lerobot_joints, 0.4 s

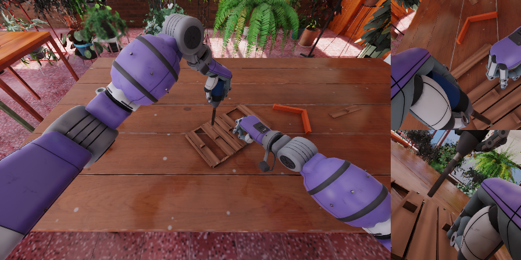R joints 42 47 -32 109 32 -21 15, 552 -152 26, 47 27 -84, 73 42 54, 0, tips 21 44 81, 18 47 124, 6 44 75, -10 40 66. L joints 94 8 -47 79 57 -83 -9, 586 -65 160, 0 3 -100, -49 87 3, 27, tips 16 -27 124, 21 -69 125, 4 -68 124, -12 -65 121. Torso joints 363. Base. Head 0 50. Camera 183 0 478, 64 0 -77, 0 -100 0
{"right_j1.pos": 42.0, "right_j2.pos": 47.0, "right_j3.pos": -31.7, "right_j4.pos": 108.9, "right_j5.pos": 31.7, "right_j6.pos": -21.4, "right_j7.pos": 14.5, "right_grip.pos": 0, "right_thumb_x.pos": 21.0, "right_thumb_y.pos": 44.3, "right_thumb_z.pos": 80.6, "right_index_x.pos": 17.5, "right_index_y.pos": 47.1, "right_index_z.pos": 124.3, "right_middle_x.pos": 6.3, "right_middle_y.pos": 43.9, "right_middle_z.pos": 74.5, "right_ring_x.pos": -9.9, "right_ring_y.pos": 40.5, "right_ring_z.pos": 66.1, "left_j1.pos": 94.0, "left_j2.pos": 8.3, "left_j3.pos": -47.2, "left_j4.pos": 79.2, "left_j5.pos": 57.2, "left_j6.pos": -82.7, "left_j7.pos": -9.1, "left_grip.pos": 28, "left_thumb_x.pos": 15.9, "left_thumb_y.pos": -26.8, "left_thumb_z.pos": 123.9, "left_index_x.pos": 20.8, "left_index_y.pos": -69.4, "left_index_z.pos": 125.1, "left_middle_x.pos": 4.2, "left_middle_y.pos": -67.9, "left_middle_z.pos": 123.9, "left_ring_x.pos": -12.0, "left_ring_y.pos": -65.2, "left_ring_z.pos": 121.4, "t1.pos": 363.5, "forward.pos": 0.0, "left.pos": 0.0, "turn_left.pos": 0.0, "pan.pos": 0.2, "tilt.pos": 50.0}

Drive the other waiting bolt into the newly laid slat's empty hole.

{"right_j1.pos": 41.9, "right_j2.pos": 47.0, "right_j3.pos": -31.6, "right_j4.pos": 108.9, "right_j5.pos": 31.6, "right_j6.pos": -21.4, "right_j7.pos": 14.5, "right_grip.pos": 0, "right_thumb_x.pos": 21.0, "right_thumb_y.pos": 44.6, "right_thumb_z.pos": 81.1, "right_index_x.pos": 17.4, "right_index_y.pos": 47.8, "right_index_z.pos": 124.9, "right_middle_x.pos": 6.3, "right_middle_y.pos": 43.9, "right_middle_z.pos": 74.6, "right_ring_x.pos": -9.9, "right_ring_y.pos": 40.4, "right_ring_z.pos": 65.6, "left_j1.pos": 92.9, "left_j2.pos": 8.7, "left_j3.pos": -47.4, "left_j4.pos": 79.4, "left_j5.pos": 56.8, "left_j6.pos": -81.8, "left_j7.pos": -9.5, "left_grip.pos": 13, "left_thumb_x.pos": 17.9, "left_thumb_y.pos": -55.8, "left_thumb_z.pos": 112.9, "left_index_x.pos": 20.2, "left_index_y.pos": -51.2, "left_index_z.pos": 119.5, "left_middle_x.pos": 4.7, "left_middle_y.pos": -60.1, "left_middle_z.pos": 120.4, "left_ring_x.pos": -12.1, "left_ring_y.pos": -65.2, "left_ring_z.pos": 121.4, "t1.pos": 363.5, "forward.pos": 0.0, "left.pos": 0.0, "turn_left.pos": 0.0, "pan.pos": 0.1, "tilt.pos": 50.0}
